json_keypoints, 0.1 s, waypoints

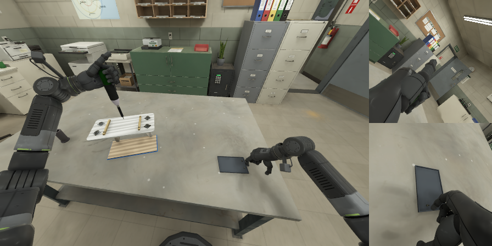R 461 -299 807, -10 -18 -98, 52 83 -21, 47, tips 15 4 123, 15 89 124, 6 44 74, -10 41 66, -21 39 59. L 540 319 1219, 0 -100 3, -99 0 -12, 0, tips 65 -95 80, 22 -37 72, 5 -38 75, -12 -35 73, -29 -44 76. Base. Head 7 38. Camera 104 12 1376, 75 10 -65, 13 -99 -1
{"right": {"points": [472.8, -277.6, 924.6, 443.2, -326.7, 814.0, 478.1, -271.2, 800.2], "thumb": [15.1, 4.4, 123.1], "index": [14.6, 89.0, 123.9], "middle": [5.8, 43.8, 74.1], "ring": [-9.8, 40.6, 65.5], "little": [-21.4, 38.8, 59.4]}, "left": {"points": [539.9, 438.6, 1215.4, 529.8, 318.6, 1218.1, 549.7, 318.7, 1220.5], "thumb": [64.7, -95.3, 79.7], "index": [21.8, -37.2, 71.7], "middle": [4.6, -37.9, 74.8], "ring": [-11.5, -34.5, 73.5], "little": [-28.5, -43.6, 75.7]}, "base": [0.0, 0.0, 0.000], "head": [0.129, 0.659]}

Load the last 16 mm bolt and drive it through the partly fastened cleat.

{"right": {"points": [473.3, -278.4, 925.2, 444.0, -326.6, 814.2, 478.9, -271.4, 801.0], "thumb": [15.1, 3.7, 123.1], "middle": [5.8, 43.8, 74.2], "ring": [-10.5, 40.7, 64.9], "little": [-21.1, 39.7, 58.7]}, "left": {"points": [551.1, 525.4, 1211.3, 538.5, 405.7, 1213.1, 558.9, 405.3, 1215.5], "thumb": [64.0, -95.7, 79.8], "index": [21.8, -37.8, 67.4], "middle": [4.7, -39.5, 69.8], "ring": [-10.8, -35.4, 69.6], "little": [-28.6, -43.3, 74.1]}, "base": [0.2, -0.2, 0.000], "head": [0.135, 0.659]}
